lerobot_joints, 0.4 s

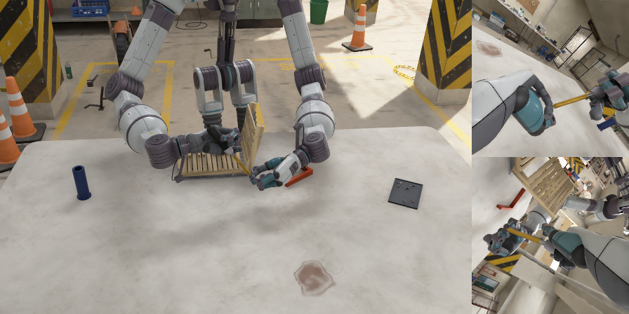R joints 19 38 -7 84 -43 77 -4, 647 -272 248, 74 66 16, -67 74 4, 0, tips 85 117 98, 31 59 101, 7 49 87. L joints 39 5 -39 65 91 -51 2, 642 -241 100, -49 -81 -33, -86 50 6, 0, tips 24 -50 133, 28 -65 135, 9 -55 84. Torso joints 561. Base. Camera 1711 -815 966, -75 37 -54, 44 90 0
{"right_j1.pos": 19.4, "right_j2.pos": 37.7, "right_j3.pos": -7.3, "right_j4.pos": 84.2, "right_j5.pos": -42.7, "right_j6.pos": 77.2, "right_j7.pos": -4.1, "right_grip.pos": 0, "right_thumb_x.pos": 85.2, "right_thumb_y.pos": 117.1, "right_thumb_z.pos": 97.5, "right_index_x.pos": 31.3, "right_index_y.pos": 58.7, "right_index_z.pos": 100.7, "right_middle_x.pos": 6.8, "right_middle_y.pos": 48.9, "right_middle_z.pos": 86.8, "left_j1.pos": 38.6, "left_j2.pos": 4.5, "left_j3.pos": -38.8, "left_j4.pos": 65.4, "left_j5.pos": 91.5, "left_j6.pos": -51.0, "left_j7.pos": 1.7, "left_grip.pos": 0, "left_thumb_x.pos": 24.4, "left_thumb_y.pos": -49.5, "left_thumb_z.pos": 133.3, "left_index_x.pos": 28.3, "left_index_y.pos": -65.1, "left_index_z.pos": 135.0, "left_middle_x.pos": 8.9, "left_middle_y.pos": -54.8, "left_middle_z.pos": 83.7, "t1.pos": 560.9, "forward.pos": 0.0, "left.pos": 0.0, "turn_left.pos": 0.0}

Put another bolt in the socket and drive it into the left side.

{"right_j1.pos": 19.4, "right_j2.pos": 37.5, "right_j3.pos": -7.2, "right_j4.pos": 84.1, "right_j5.pos": -42.6, "right_j6.pos": 77.1, "right_j7.pos": -4.4, "right_grip.pos": 0, "right_thumb_x.pos": 83.3, "right_thumb_y.pos": 117.6, "right_thumb_z.pos": 98.3, "right_index_x.pos": 31.5, "right_index_y.pos": 58.1, "right_index_z.pos": 96.8, "right_middle_x.pos": 7.4, "right_middle_y.pos": 51.1, "right_middle_z.pos": 80.9, "left_j1.pos": 40.4, "left_j2.pos": 7.5, "left_j3.pos": -43.7, "left_j4.pos": 71.7, "left_j5.pos": 81.1, "left_j6.pos": -48.3, "left_j7.pos": 9.8, "left_grip.pos": 0, "left_thumb_x.pos": 25.6, "left_thumb_y.pos": -51.7, "left_thumb_z.pos": 132.4, "left_index_x.pos": 28.8, "left_index_y.pos": -62.0, "left_index_z.pos": 133.0, "left_middle_x.pos": 8.9, "left_middle_y.pos": -54.6, "left_middle_z.pos": 83.2, "t1.pos": 561.0, "forward.pos": 0.1, "left.pos": 0.0, "turn_left.pos": 0.0}
